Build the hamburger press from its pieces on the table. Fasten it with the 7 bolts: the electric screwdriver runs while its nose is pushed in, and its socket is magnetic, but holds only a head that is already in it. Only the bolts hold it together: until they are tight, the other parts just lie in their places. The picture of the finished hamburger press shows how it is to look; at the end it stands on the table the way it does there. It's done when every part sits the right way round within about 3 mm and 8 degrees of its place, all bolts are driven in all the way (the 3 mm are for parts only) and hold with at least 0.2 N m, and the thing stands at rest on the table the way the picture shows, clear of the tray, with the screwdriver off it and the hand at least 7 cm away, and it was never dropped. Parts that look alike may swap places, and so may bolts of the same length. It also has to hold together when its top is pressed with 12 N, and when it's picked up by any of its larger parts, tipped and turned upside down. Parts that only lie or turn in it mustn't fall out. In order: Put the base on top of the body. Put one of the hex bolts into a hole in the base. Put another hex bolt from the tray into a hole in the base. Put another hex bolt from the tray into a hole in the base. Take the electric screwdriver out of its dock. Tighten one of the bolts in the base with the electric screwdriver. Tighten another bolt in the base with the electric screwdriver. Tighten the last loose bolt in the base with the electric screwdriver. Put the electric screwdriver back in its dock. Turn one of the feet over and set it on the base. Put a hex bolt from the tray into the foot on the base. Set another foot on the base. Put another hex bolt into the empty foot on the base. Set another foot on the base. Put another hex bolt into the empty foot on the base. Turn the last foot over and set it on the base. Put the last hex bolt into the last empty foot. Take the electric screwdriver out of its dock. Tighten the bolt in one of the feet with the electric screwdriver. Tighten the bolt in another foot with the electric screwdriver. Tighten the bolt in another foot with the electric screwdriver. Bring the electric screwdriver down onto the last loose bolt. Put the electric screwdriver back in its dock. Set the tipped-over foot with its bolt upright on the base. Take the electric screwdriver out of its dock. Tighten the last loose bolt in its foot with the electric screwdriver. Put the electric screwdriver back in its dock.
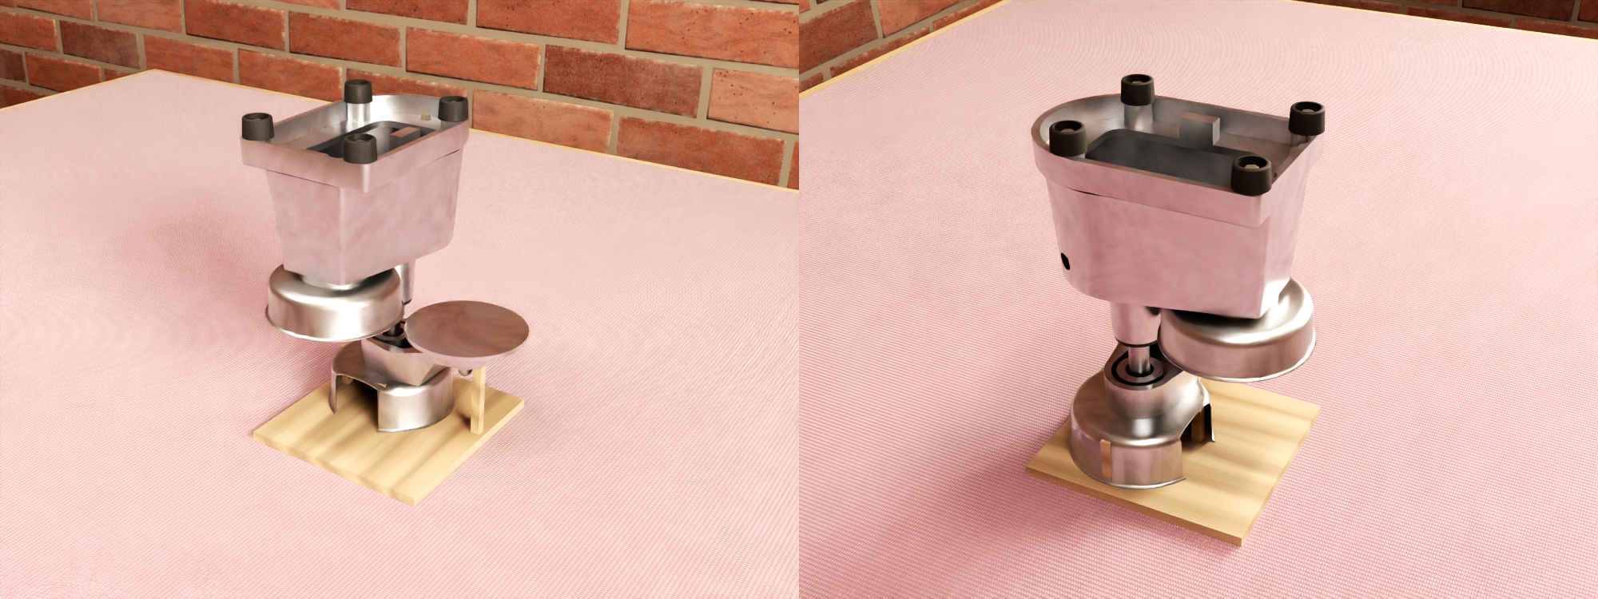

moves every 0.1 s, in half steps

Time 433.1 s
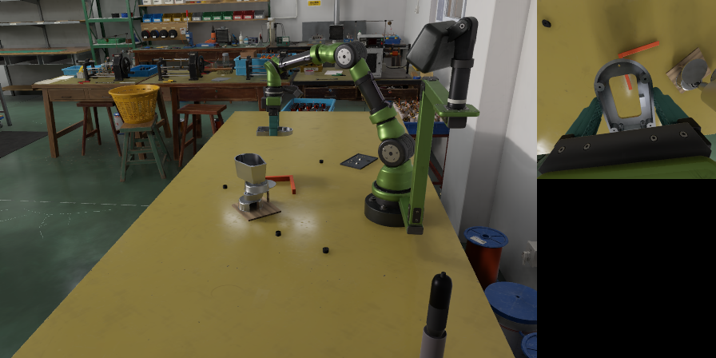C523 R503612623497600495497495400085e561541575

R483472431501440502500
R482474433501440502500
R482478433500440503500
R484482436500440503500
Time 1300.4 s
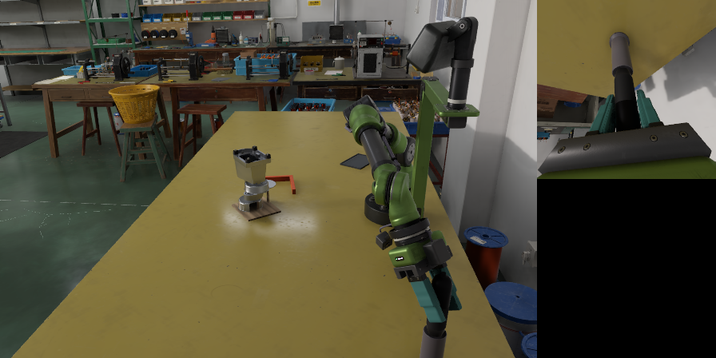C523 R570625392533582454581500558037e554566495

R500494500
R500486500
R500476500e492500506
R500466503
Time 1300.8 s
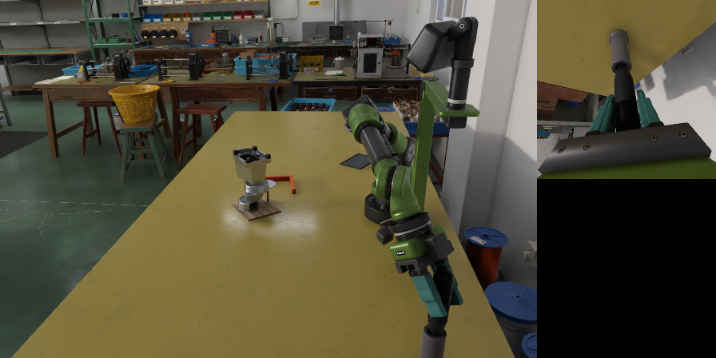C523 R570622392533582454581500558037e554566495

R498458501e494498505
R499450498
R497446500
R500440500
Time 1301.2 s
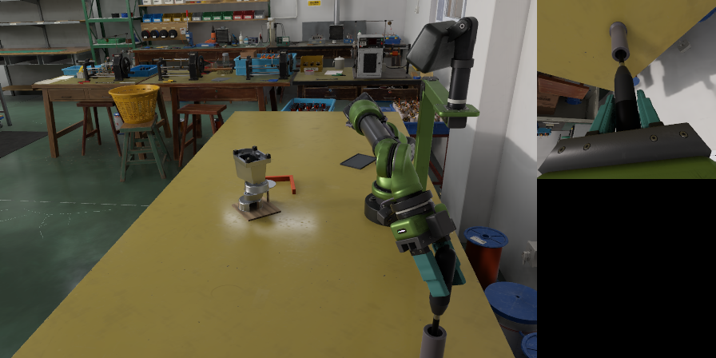C523 R570611392533582454581500558037e555564496

R500438500e507494499
R498440501
R490446503502504499500
R481452508503508500500e509496498
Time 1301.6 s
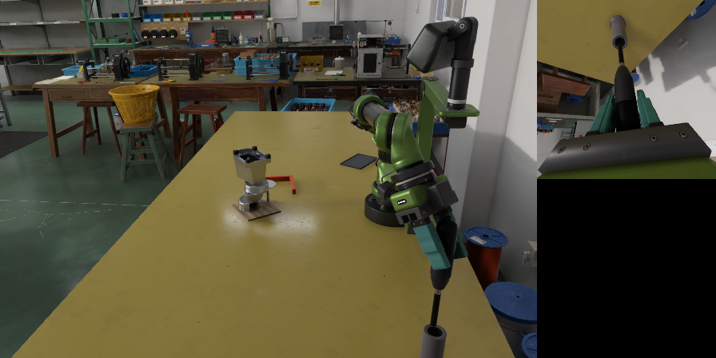C523 R568598392532583454582499557037e557563495

R466458515507516502500
R450464525513522503500
R437470533515530503500
R425478540518538503500
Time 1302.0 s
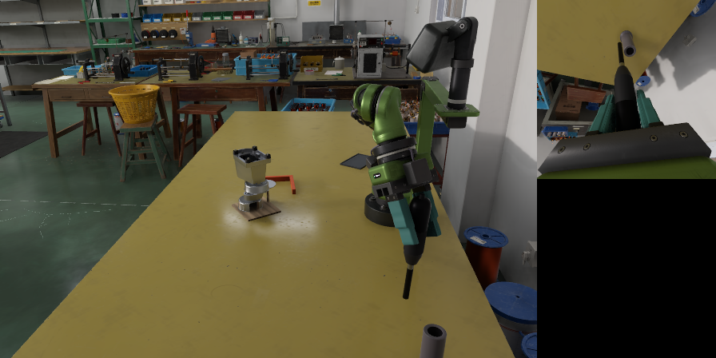C523 R558592397524587456590497543037e558560497

R415484548518544503500
R409486553519546505500
R408486559519550505500
R412484563519552505500
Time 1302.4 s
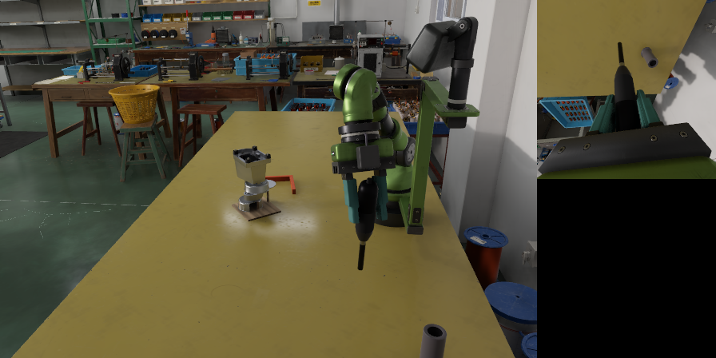C523 R537588411504594465600496503037e558557501

R416484568518554503500
R421484571517554505500
R425486573515556506500e492484525
R429486575513556507500
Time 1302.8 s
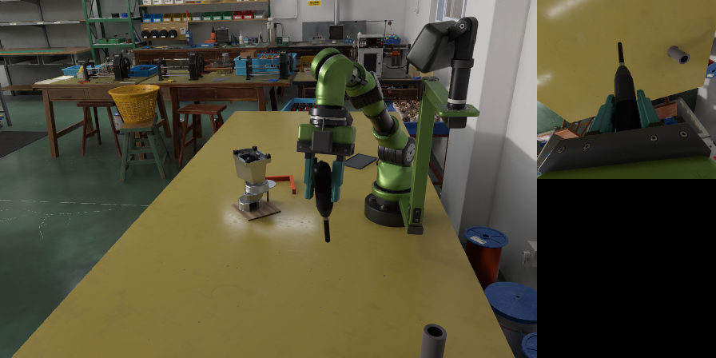C523 R519585426489597478592502461037e557553505

R432488578513558507500
R435488581513560507500
R439486583511560507500
R442484588509558508500
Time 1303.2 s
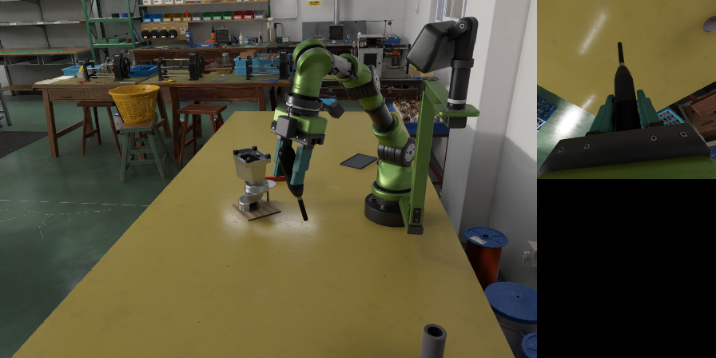C523 R505582445477597495565511425037e556550510

R446484590509558508500
R451482591508560509500
R453482595508560509500
R459482595506560511500
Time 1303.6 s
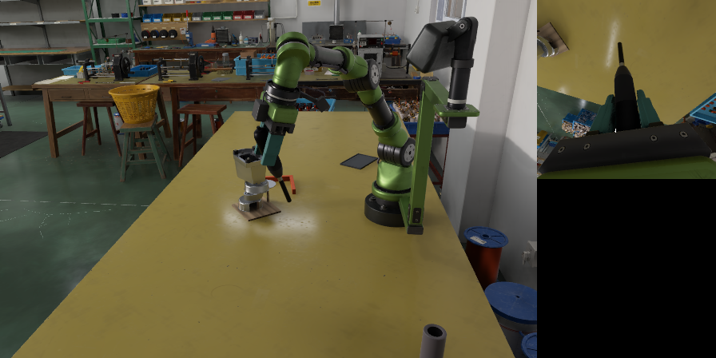C523 R494578465472595512524519405037e557546516

R463482597504560512500
R466482597504558512500
R468482598504558512500
R476484597504558512500
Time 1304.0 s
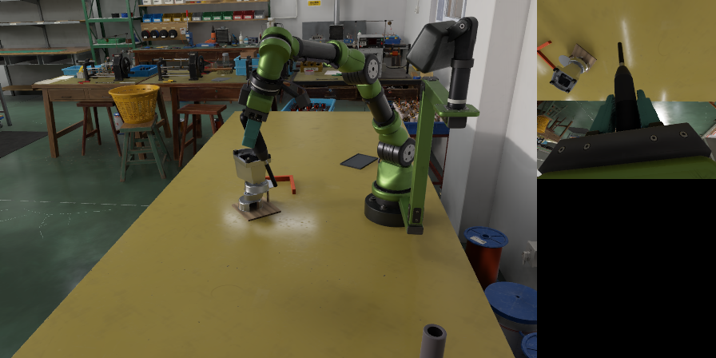C523 R487575484472592526483521404037e557543522

R478484600506556513500
R481486600504556515500
R485486602503556516500
R488486603503554516500
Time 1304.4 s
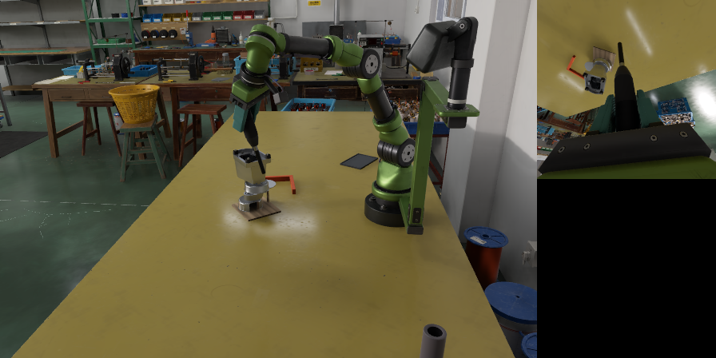C523 R483572510477588541437519424037e559541527

R491484600504552515500
R494484597504552515500
R496486601503552516500
R499488601503550516500
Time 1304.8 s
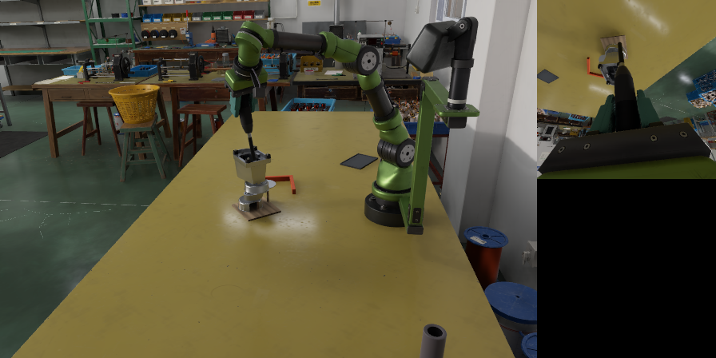C523 R481569532485585551411511456037e559539532

R500488592503546513500
R502488578503540513500
R500490564503532510500
R501492548502522509500
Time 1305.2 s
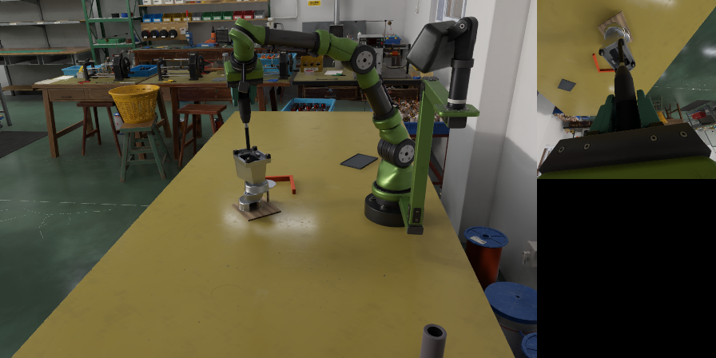C523 R482567547492583555402503481037e559538536

R501494533502514506500
R499496518500508503500
R499498508500504500500
hold
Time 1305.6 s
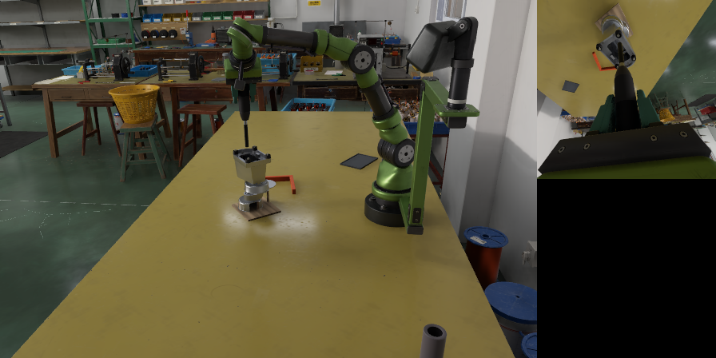C523 R482566552494582556401501489037e558538537

R500498497
hold
hold
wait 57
R502500499501500502500
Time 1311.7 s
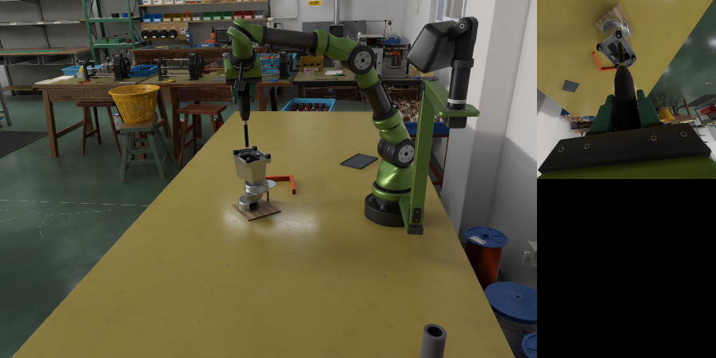C523 R482566552494582557401501489037e558538537

R502504499
R503508497503500503500
R505510496504500505500
R508512494504500505500
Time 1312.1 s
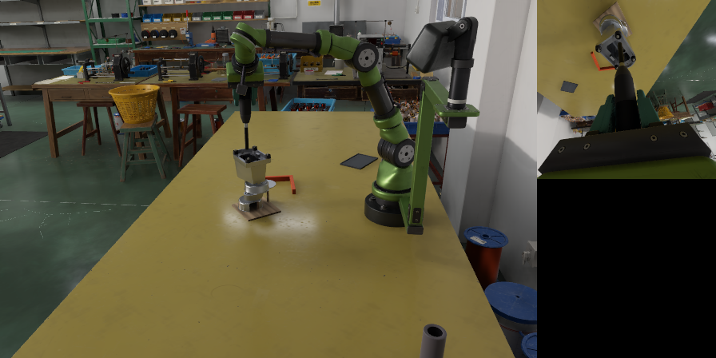C523 R482568552492581558401498489037e560537537

R508516494504500505500
R508518494504500505500
R508516494504500505500
R506514495504500505500
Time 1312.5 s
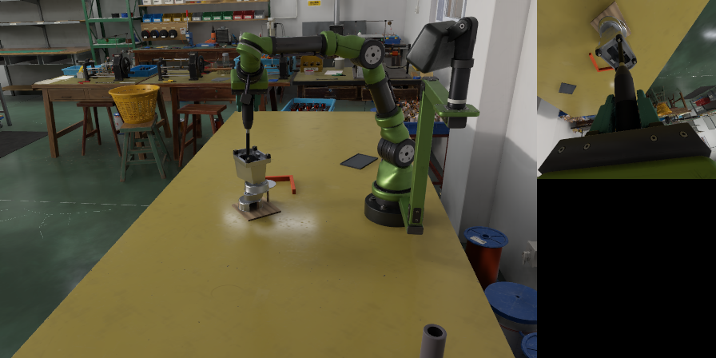C523 R484572550489578561401495488037e564536538

R506510495504500505500
R505506496
R502504499
hold
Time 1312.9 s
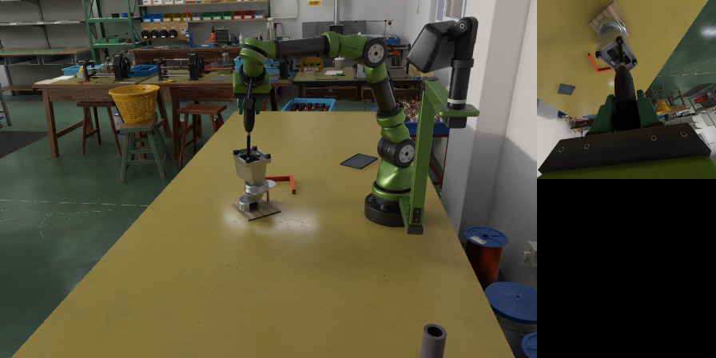C523 R485574550488578562401494488037e566535538

hold
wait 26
R502500499
R502502499
R499504498
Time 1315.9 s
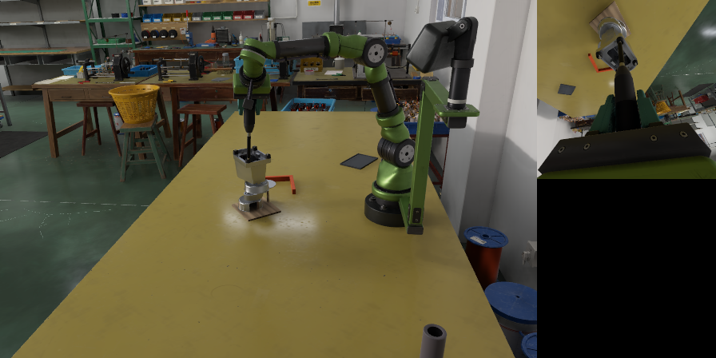C523 R485574550488578562401494488037e566535538

R500506500
R500506500
R498508501
R498510501
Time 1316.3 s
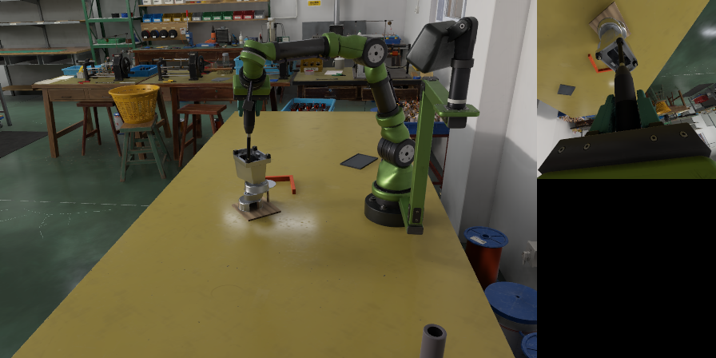C523 R485575550488578562401494488037e566535538

R498510501
hold
hold
R501502502500502500500
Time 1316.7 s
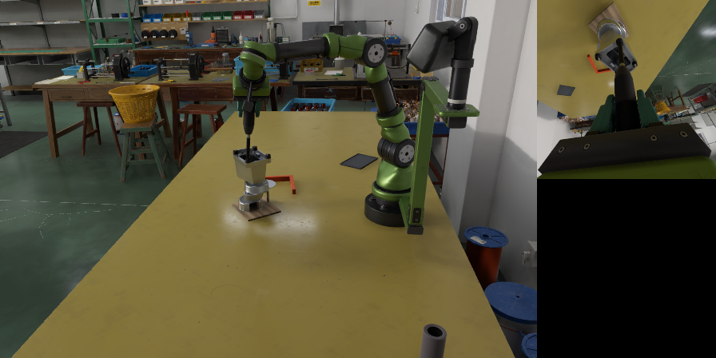C523 R485576550487578562401493488037e566535538

R501500502
R497500503499500498500
R495500504496500495500
R492500506496500495500
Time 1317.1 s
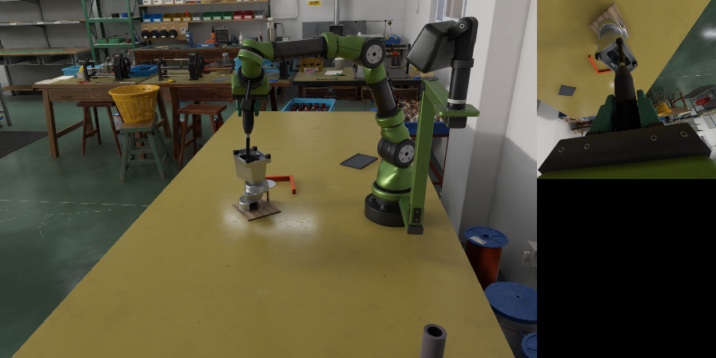C523 R484575550489579561401495489037e565535538

R492500506495500494500
R491500508495500494500
R491500505496500495500
R493500503496500495500
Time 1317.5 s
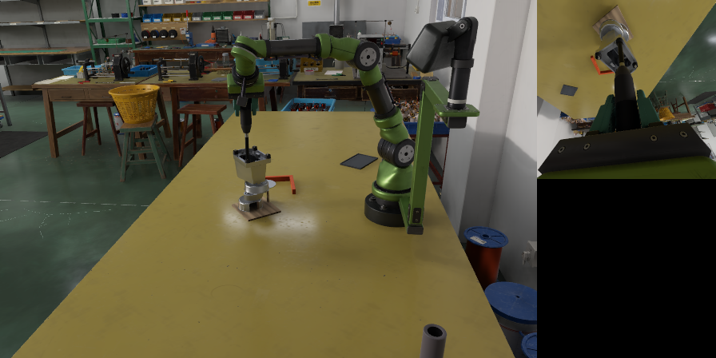C523 R482575552493581558401499489037e561537538

R495500504
R496500501497500500500
hold
hold
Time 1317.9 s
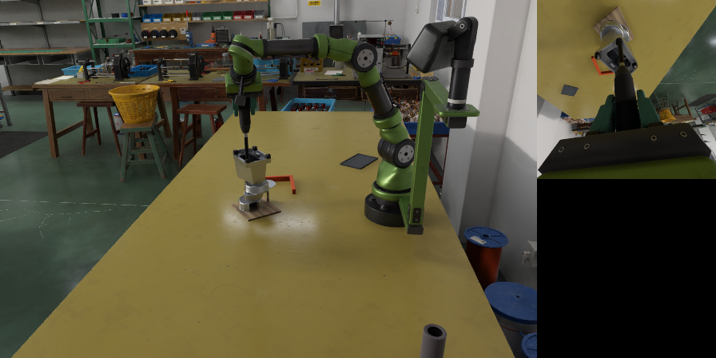C523 R481575552494582557401500489037e560537538

R502500499
R503500500
R501500502
R498500501
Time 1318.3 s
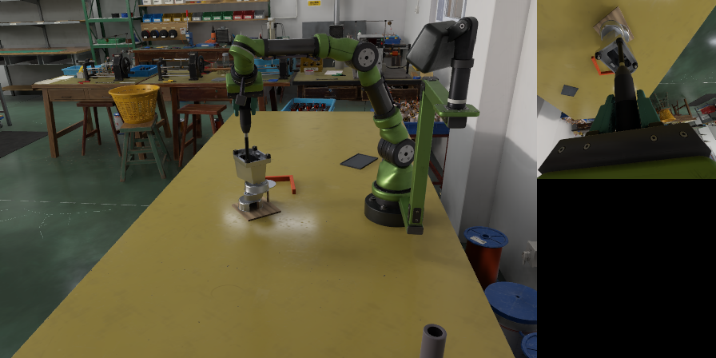C523 R482575552494582557401500489037e560537538

R496500501
hold
R497500497
R499500498
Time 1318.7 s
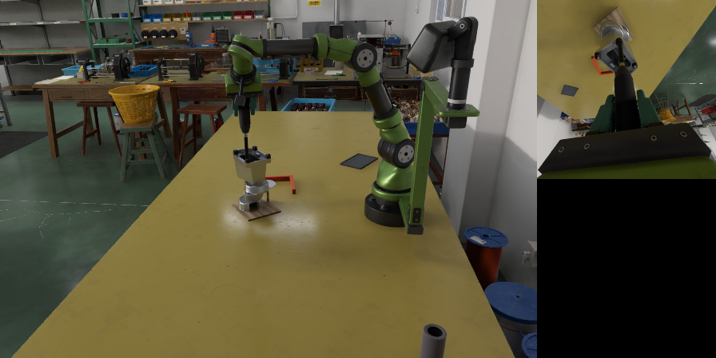C523 R481575552494582557401500489037e560537538

R502500499
R501500502
hold
hold
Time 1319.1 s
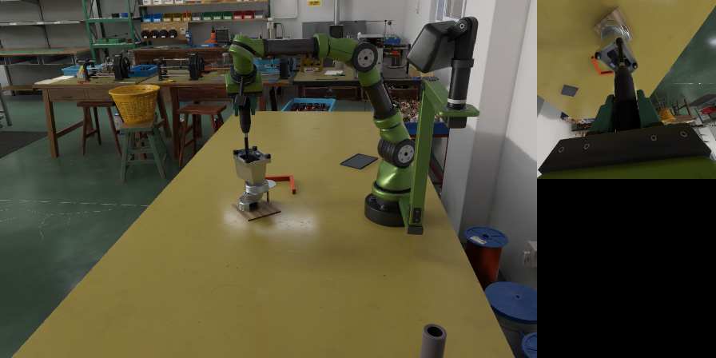C523 R482575552494582557401500489037e560537538

hold
Re503500485
hold
hold
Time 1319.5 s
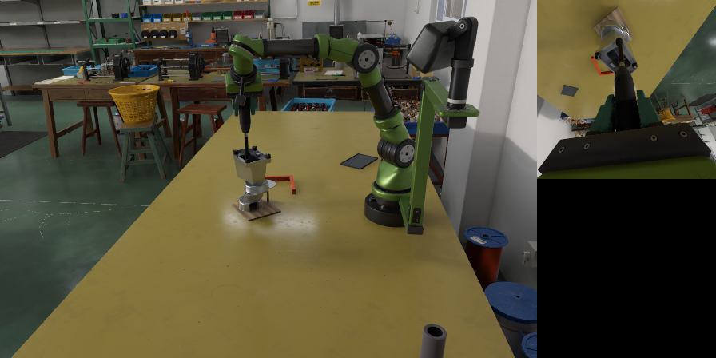C523 R481575552494582557401500489037e560537536

R500500500
R500504500
R500508500
hold
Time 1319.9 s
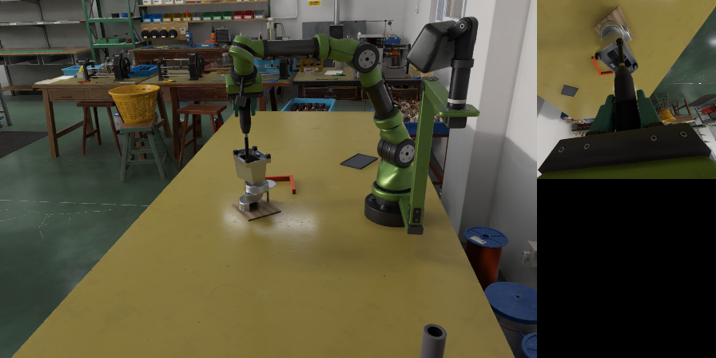C523 R482576552494582557401500489037e561537536

R499506498
R499508498
hold
hold
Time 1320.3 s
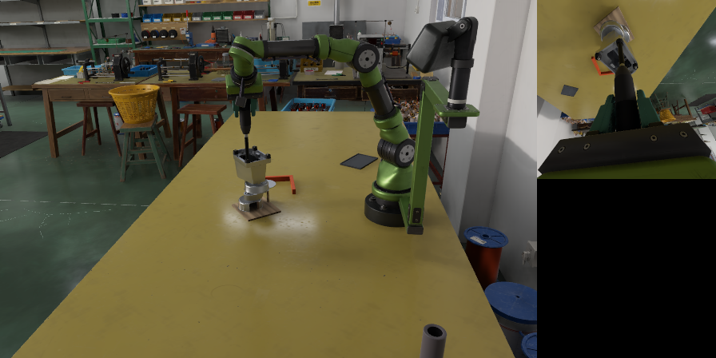C523 R482576552494582557401500489037e561537536

R497508500
hold
R500508500
R500508500
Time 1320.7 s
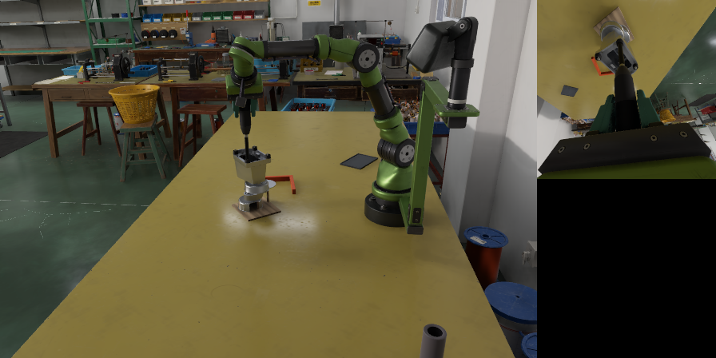C523 R482576552494582557401500489037e561537536

hold
R497510500
hold
hold
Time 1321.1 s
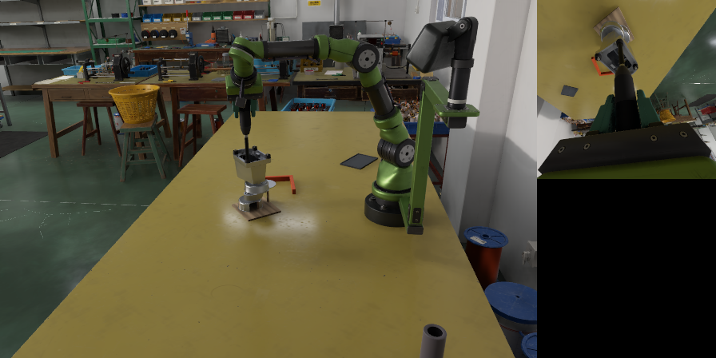C523 R482577552494582557401500489037e561537536

hold
hold
hold
hold
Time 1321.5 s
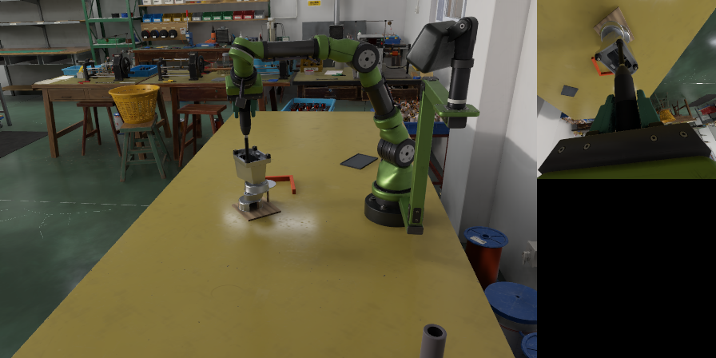C523 R482577552494582557401500489037e561537536

R499510498
hold
hold
hold
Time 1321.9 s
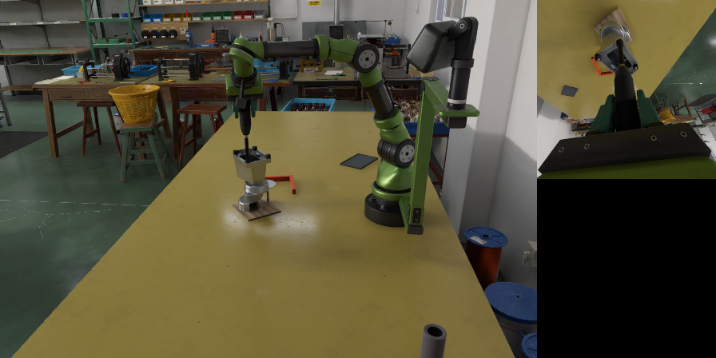C523 R482577552494582557401500489037e561537536

R500510500
hold
hold
R497510500
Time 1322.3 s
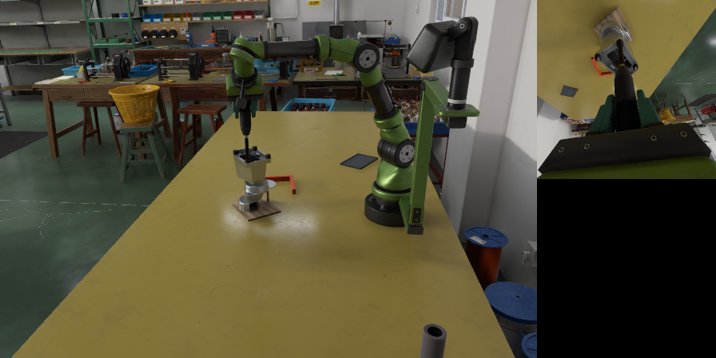C523 R482577552494582557401500489037e561537536

hold
hold
hold
hold
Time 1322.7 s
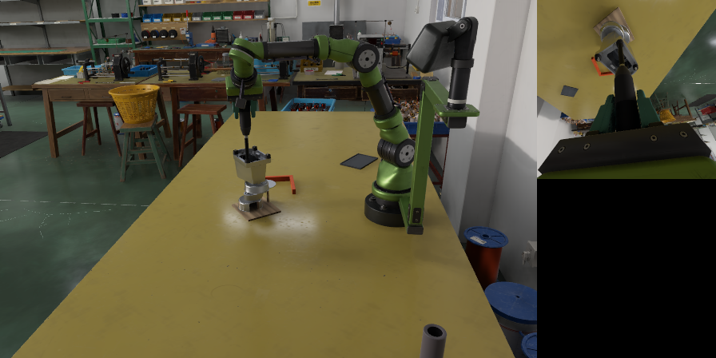C523 R482577552494582557401500489037e561537536

hold
hold
hold
hold
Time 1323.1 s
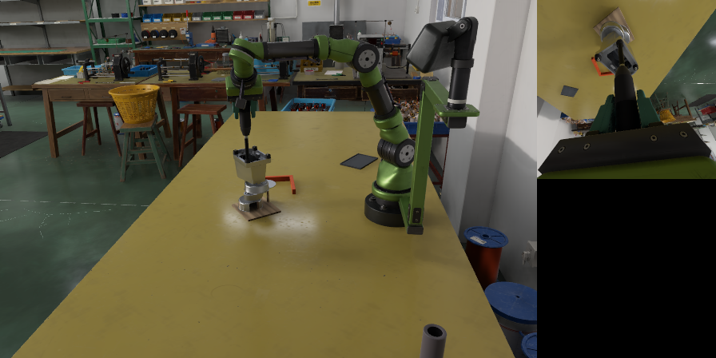C523 R482577552494582557401500489037e561537536

R499510498
hold
hold
hold
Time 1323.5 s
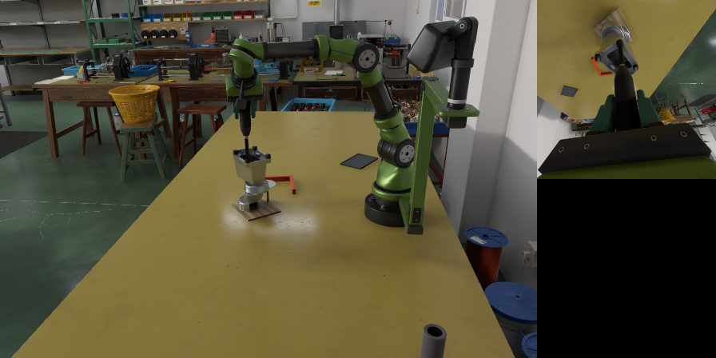C523 R482577552494582557401500489037e561537536

hold
R500510500
hold
hold
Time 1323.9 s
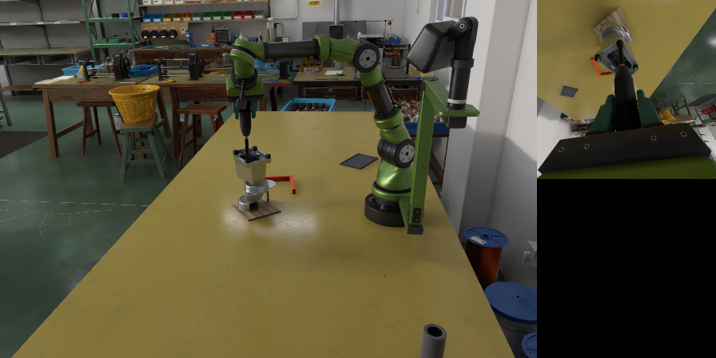C523 R482578552494582557401500489037e561537536

R497510500
hold
hold
hold
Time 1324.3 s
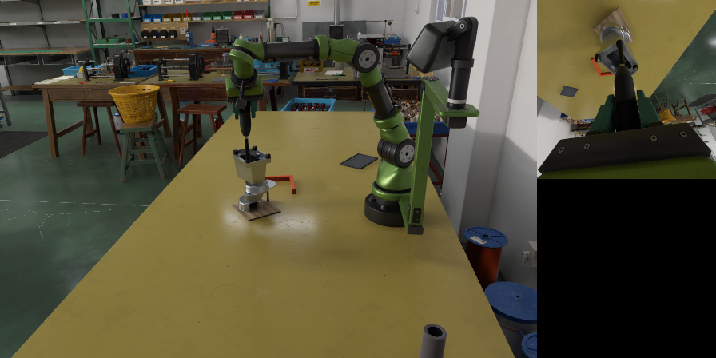C523 R482578552494582557401500488037e561537536

hold
hold
hold
hold
hold
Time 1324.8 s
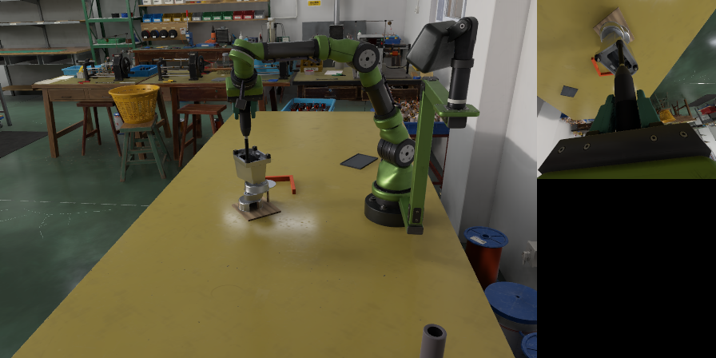C523 R482578552494582557401500489037e561537536

Re502500490
hold
hold
hold
hold
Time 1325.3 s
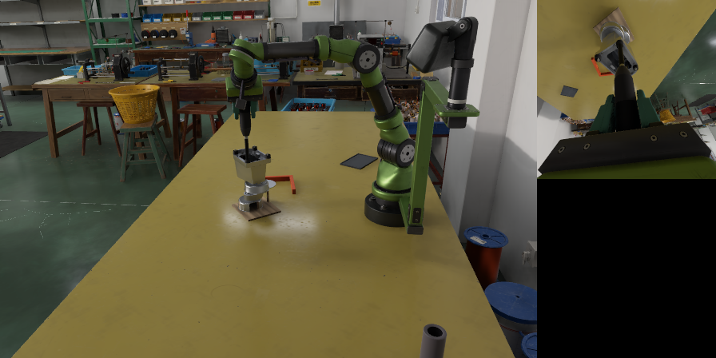C523 R482578552494582557401500489037e561537535

hold
R499508498
R499506498500496500500
R499502498500494500500
R499498498498494501500
R499496498498494501500
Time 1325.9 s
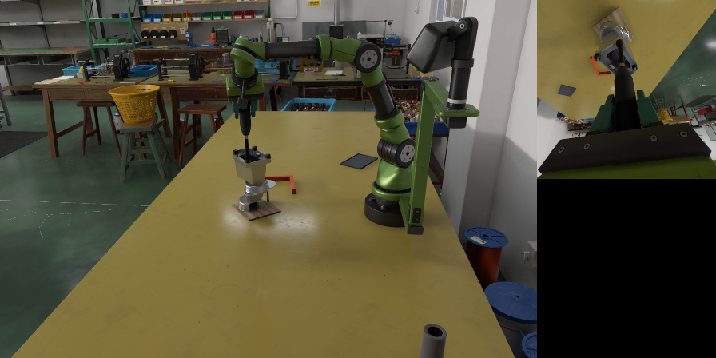C523 R481577552492582557401500486037e562537535

R499494498500494500500
R499492498
R500484500
R500478500
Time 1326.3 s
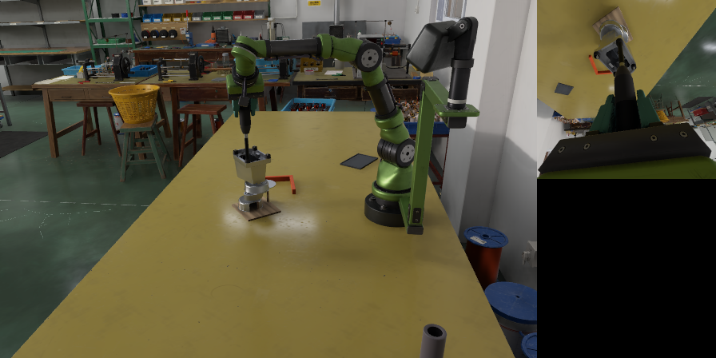C523 R481575552491582556401500483037e562537536

R501476502
R508472504
R519470511500502500500
R535474521500504500500
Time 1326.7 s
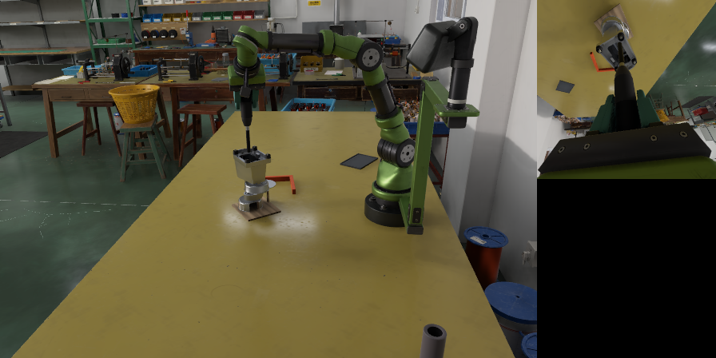C523 R483570553491582556401500484037e564536536

R549480525500506500500
R553486527500506500500
R547492523500506500500
R534494516
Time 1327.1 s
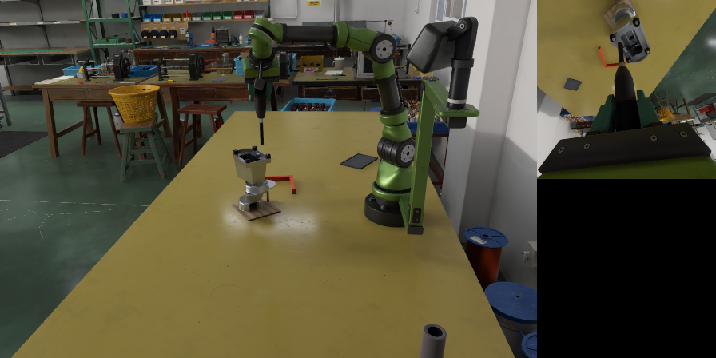C523 R494567559493582557401500488037e574532541

R519496511500502500500
R508498504500502500500
hold
R499498498
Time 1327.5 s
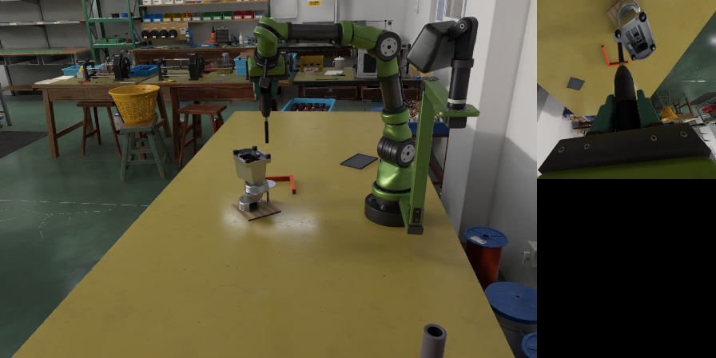C523 R497566560494582557401500489037e576531542

hold
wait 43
R500500500
R498502501499500498500
R496506501499500496500
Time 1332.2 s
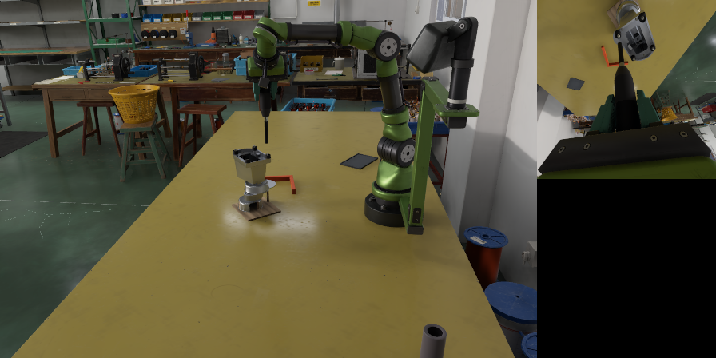C523 R496566560494582557401500489037e575532542

R494510502499500496500
R494514502499500496500
R493516503498500494500
R493518503497500493500
